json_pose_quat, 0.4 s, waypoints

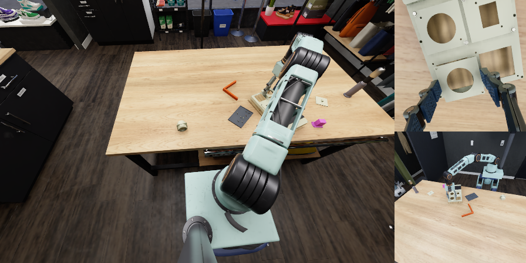R 591 -398 833, -1 1 -100, -34 94 1, 73. Base. Camera -14 129 1428, 50 -5 -87, -9 -100 0
{"arm": {"position": [0.591, -0.398, 0.833], "rotation": [0.002, 0.172, -0.985, -0.005], "gripper": 0.073}, "base": [0.000, 0.000, 0.000]}

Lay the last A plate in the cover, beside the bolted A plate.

{"arm": {"position": [0.588, -0.406, 0.828], "rotation": [0.002, 0.173, -0.985, -0.004], "gripper": 0.069}}
